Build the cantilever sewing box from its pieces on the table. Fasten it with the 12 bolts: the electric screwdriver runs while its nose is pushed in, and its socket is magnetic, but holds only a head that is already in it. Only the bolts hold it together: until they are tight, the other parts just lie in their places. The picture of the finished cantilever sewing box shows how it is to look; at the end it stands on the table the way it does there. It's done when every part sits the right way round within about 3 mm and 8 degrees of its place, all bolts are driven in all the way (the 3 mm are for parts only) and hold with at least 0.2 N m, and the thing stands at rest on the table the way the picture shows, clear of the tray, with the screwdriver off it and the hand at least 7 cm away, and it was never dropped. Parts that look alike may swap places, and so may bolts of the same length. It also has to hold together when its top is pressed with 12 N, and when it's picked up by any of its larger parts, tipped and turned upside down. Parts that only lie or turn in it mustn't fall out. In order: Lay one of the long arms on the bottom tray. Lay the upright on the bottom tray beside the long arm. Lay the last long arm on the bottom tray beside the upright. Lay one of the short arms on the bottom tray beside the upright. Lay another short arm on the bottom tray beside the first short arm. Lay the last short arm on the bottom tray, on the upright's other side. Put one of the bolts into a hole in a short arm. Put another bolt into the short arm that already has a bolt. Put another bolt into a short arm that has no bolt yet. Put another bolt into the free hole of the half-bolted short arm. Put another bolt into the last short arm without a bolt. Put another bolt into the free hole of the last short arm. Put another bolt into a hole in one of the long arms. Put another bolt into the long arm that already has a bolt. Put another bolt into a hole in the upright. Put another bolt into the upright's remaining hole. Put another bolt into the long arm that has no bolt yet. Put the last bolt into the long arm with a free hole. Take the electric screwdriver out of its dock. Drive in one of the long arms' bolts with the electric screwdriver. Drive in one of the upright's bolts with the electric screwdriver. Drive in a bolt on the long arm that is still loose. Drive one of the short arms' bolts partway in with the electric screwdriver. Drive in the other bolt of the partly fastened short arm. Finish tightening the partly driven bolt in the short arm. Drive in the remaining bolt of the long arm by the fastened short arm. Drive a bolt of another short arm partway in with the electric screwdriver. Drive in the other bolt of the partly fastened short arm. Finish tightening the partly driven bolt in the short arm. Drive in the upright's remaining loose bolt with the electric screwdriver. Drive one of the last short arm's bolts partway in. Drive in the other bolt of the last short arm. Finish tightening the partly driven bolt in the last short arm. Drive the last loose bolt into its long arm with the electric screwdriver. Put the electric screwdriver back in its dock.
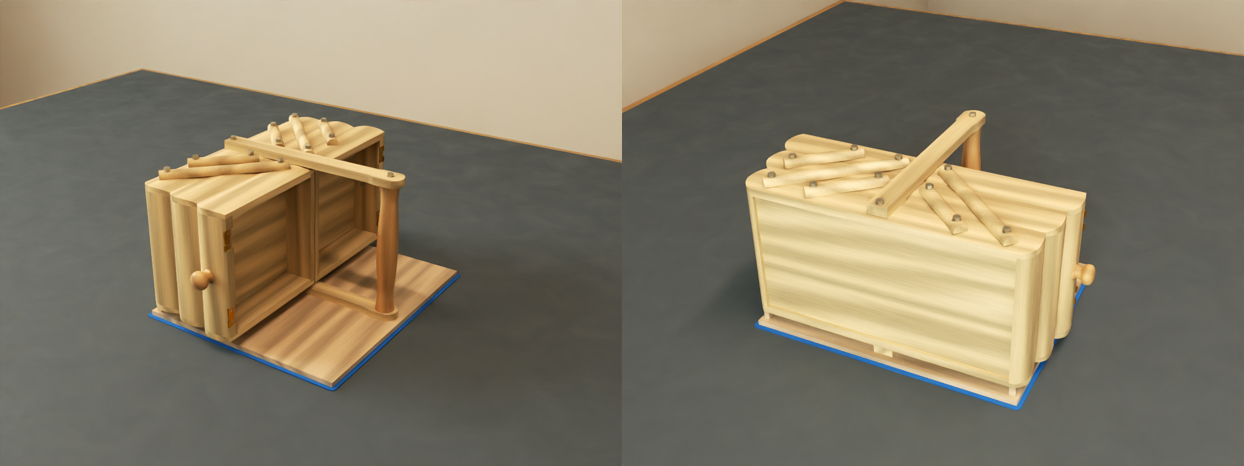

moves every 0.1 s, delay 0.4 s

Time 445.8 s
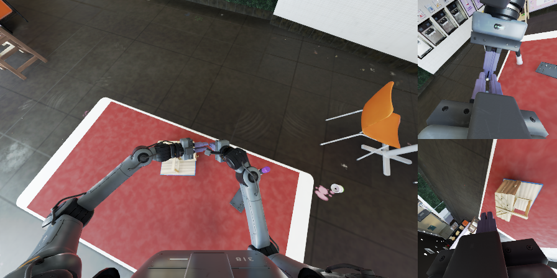C568 R500672311457575550504557418002e548649198 L496667307589536528503557418013e387628230 E500569

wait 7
L502501500
L504502500
L507504501
L508506502
L506505502
L504503502
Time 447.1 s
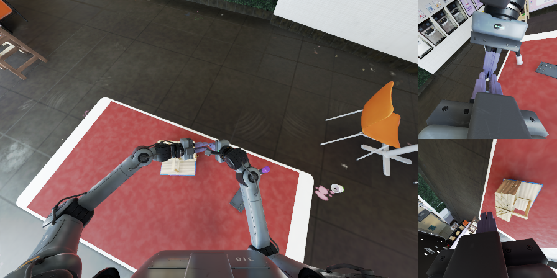C569 R501672311457575550504557418002e548649198 L497667307589536528503557418013e387629230 E500569

hold
hold
hold
hold
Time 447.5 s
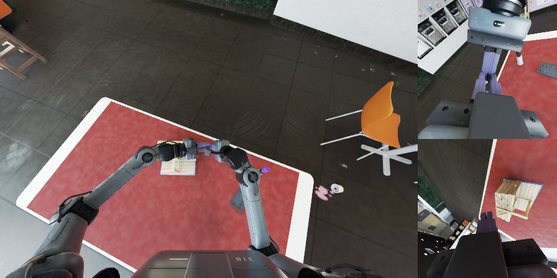C569 R501672311457575550504557418002e548649198 L500669308589536528503557418013e389630231 E500569

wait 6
L501500500500500500487
hold
L500500500
hold
hold
hold
hold
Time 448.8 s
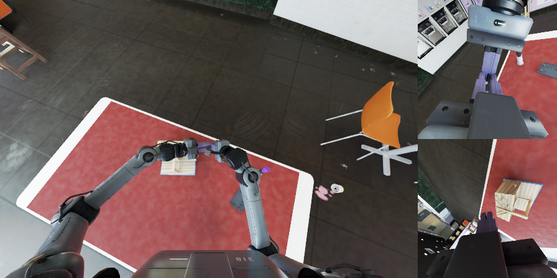C569 R501672311457575550504557418002e548649198 L500669308589536528503557418013e390630231 E500569

hold
hold
hold
hold
hold
hold
R500500500500500500514
R500500500500500500508
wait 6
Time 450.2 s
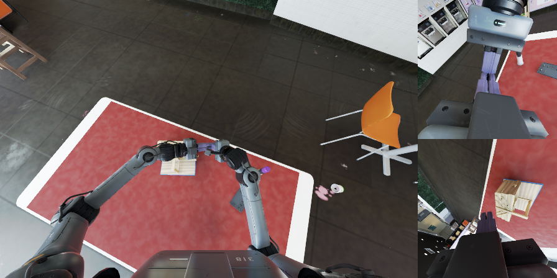C569 R501672311457575550504557418002e548649198 L500669308589536528503557418006e390630231 E500569

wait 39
R502502501 L499499500
R507506501500499499500 L496498499
R512513499501495496500 L493497500499500501500
R517522493503488492500 L489499504497498503500
R522529485505482487500 L486502510495497504500
R524534476507477483500 L484508516493495506500
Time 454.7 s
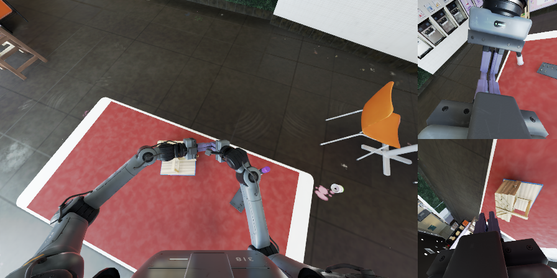C569 R501673311457575550504557418010e548649198 L500669308589536528503557418006e390630231 E500569

R524537471507473481500 L482513523492494509500
R523537471507471481500 L482517528490493511500
R523536472506471482500e551494495 L481518531489492511500
R522535471506471482500 L481520530489492511500
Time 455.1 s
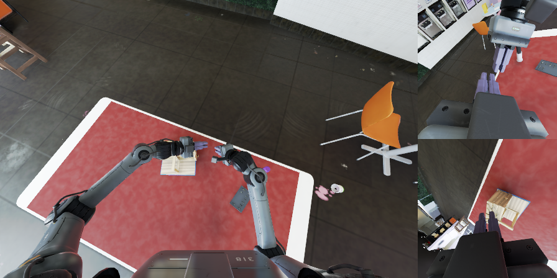C569 R509684307459579546529559425010e553650197 L494669311586542529503553415006e387628232 E500569

R522537470505470483500 L480522527489492512500
R521538470505470484500 L480523525489493512500
R523538471505469485500 L479523524489493511500
R524537471504469485500 L478524520489492511500
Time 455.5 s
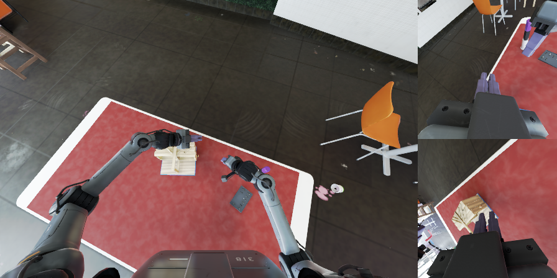C569 R520700294464585538573551454010e575648194 L486677323575559530506540408006e390626240 E500569

R525536470504469486500 L477525516490492511500
R524535469503468487500 L476526511490492511500
R524535469502468487500 L476528505489492511500
R523534470502468488500 L478530498489493511500
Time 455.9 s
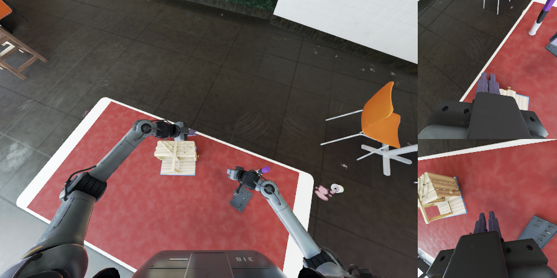C569 R530717280469590530595533498010e594643194 L476687334561575526511525404006e396623251 E500569

R522534471502468489500 L480530492490493511500
R523534473502470489500 L484528489492494509500
R521531477501474491500 L489524489493495507500
R515527483500482494500 L493520493495497505500
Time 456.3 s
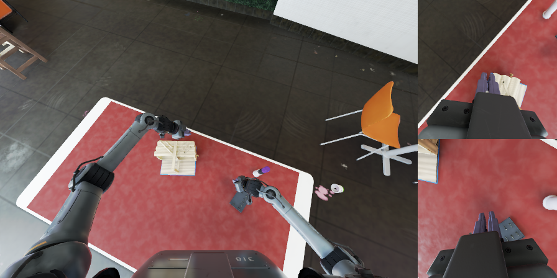C569 R542733267476595521588513545010e606638198 L466700337545587519520511403006e402621259 E500569

R509521491500490497500 L497514497498498503500
R503514496500495499500 L499508499499499501500
R500507499 L500504499
R499503500
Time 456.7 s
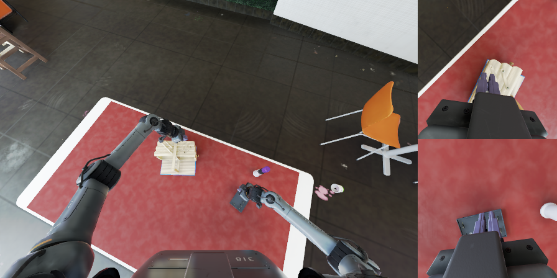C569 R552747256482597515563500578010e610635202 L459711332533594511528502404006e407621261 E500569

hold
hold
hold
hold
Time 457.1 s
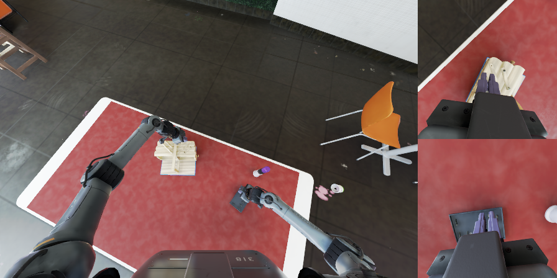C569 R553753254482597514557499582010e609636204 L459715332531594510529501404006e409622262 E500569

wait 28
R500502500 L500502500
R500504500 L499503500
R500506500 L499504500
R501506500 L500504500
R501505500 L500504500
R501505500 L499504501
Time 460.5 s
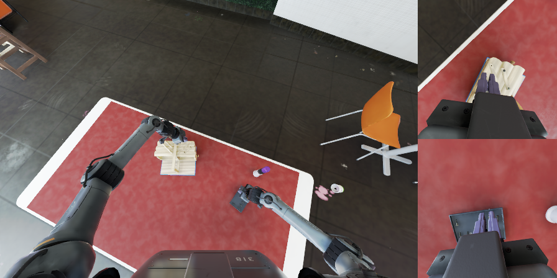C569 R553753254482597514558499582010e609636204 L459715332531594510529501404006e409622262 E500569

R500505500 L499504501
R500505501 L500504501
R500505501 L500504500
R500504500 L500503500
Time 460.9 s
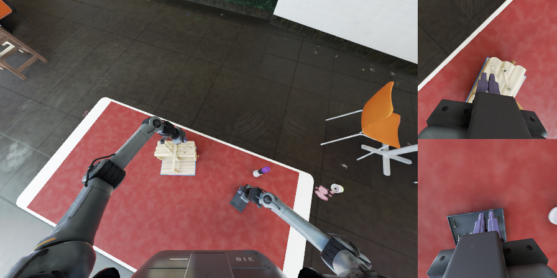C569 R553756254482597514558499582010e607637204 L459717332532594510528501404006e410622262 E500569

R500503500 L500502500
hold
hold
hold
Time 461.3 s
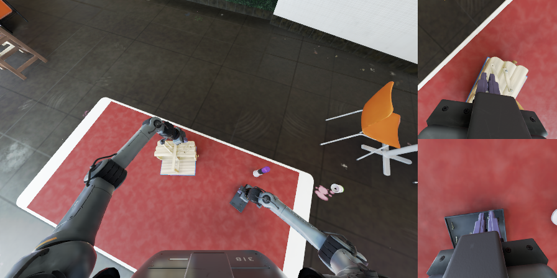C569 R553758255482597514558499582010e606638205 L459718332531594510529501404006e411623263 E500569

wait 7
L500502500
L500504500
hold
L500501500
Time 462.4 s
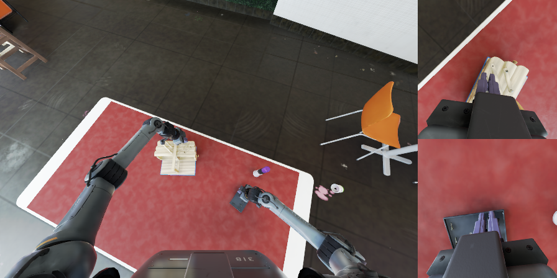C569 R553759255482597514558499582010e605639205 L459719332531594510529501404006e412623263 E500569

hold
L500501500
hold
hold
hold
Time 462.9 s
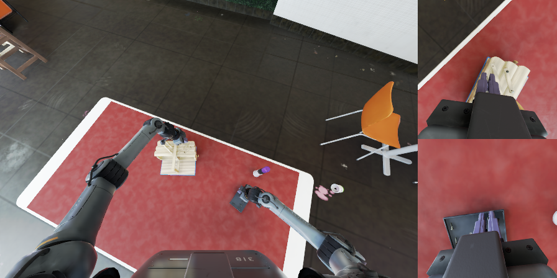C569 R553759255482597514558499582010e605639205 L459720332531594510529501404006e412623263 E500569

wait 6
R500501500 L500501500
R500502500 L501503500
R500502500 L501503500
R501502500 L500503500
R500502500 L500503500
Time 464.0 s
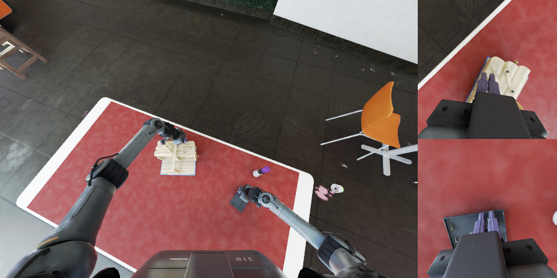C569 R553759255482597514558499582010e605639205 L459720332531594510529501404006e412623263 E500569

R500502500 L500503500
L500503500
R500501500 L501503500
L501503500
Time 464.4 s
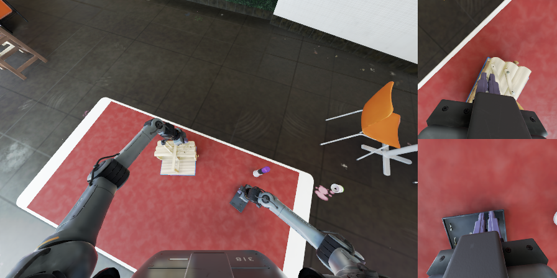C569 R554760255483598514558499582010e605639205 L459721332532594510529501404006e413623263 E500569

R500501500
R501502500
hold
hold
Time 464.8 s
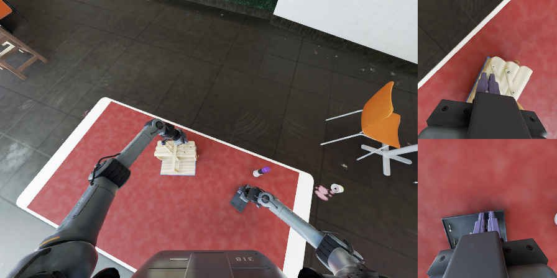C569 R554760255482597514558499582010e604639206 L459722332531594510529501404006e414623263 E500569

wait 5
Re495502494
Le503504497
hold
hold
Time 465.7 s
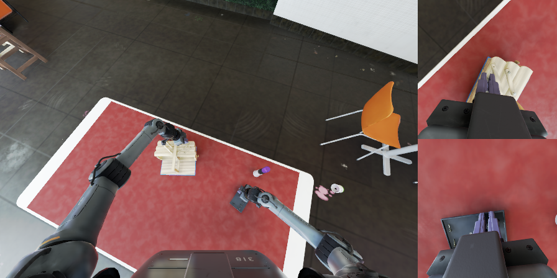C569 R554761255482597514558499582010e604639206 L459722332531594510529501404006e414623263 E500569

hold
hold
hold
hold
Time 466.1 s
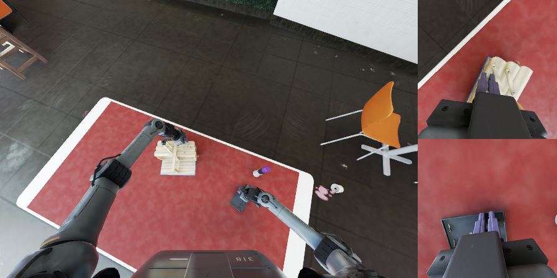C569 R554761255482597514558499582010e603640204 L459723333531594510529501404006e415624263 E500569

hold
R501502499500500499497 L501503499500500500515
L501503499500500500507
R501502499500500500497
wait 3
L500500500
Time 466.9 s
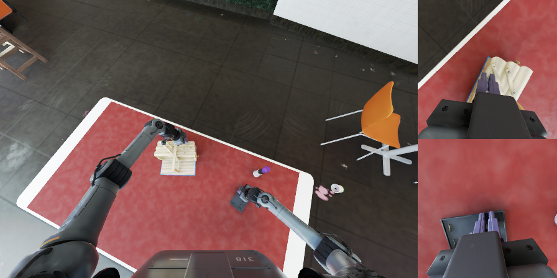C569 R554761255483598514558498582010e603640204 L459723333531595510529501404011e415624263 E500569

hold
R500502499500500500497
hold
hold
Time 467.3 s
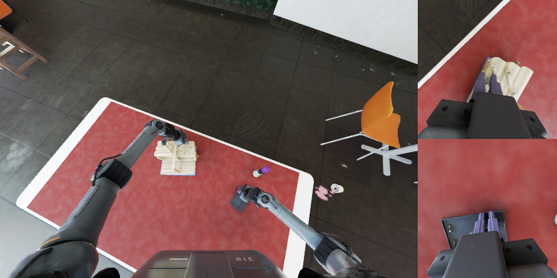C569 R554761255483598514558499582010e603640204 L459723332531595510529501404013e415624263 E500569

hold
hold
hold
hold
